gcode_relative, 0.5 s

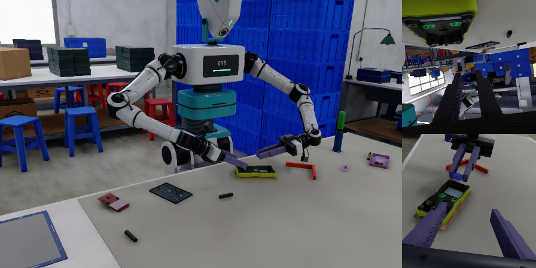R 427 -111 869, 16 88 -45, 98 -19 0, 78. L 419 17 870, -34 -91 -25, 94 -35 0, 24. Base. Camera 1413 -984 1401, -78 54 -31, 56 83 3

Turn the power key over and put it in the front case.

T1 G91 G1 X-11.1 Y-75.3 Z-11.7 A-24.8 B4.8 C-15.9 S78.4
T2 G91 G1 X-19.6 Y2.3 Z-21.1 A21.1 B-8.2 C-31.8 S20.9
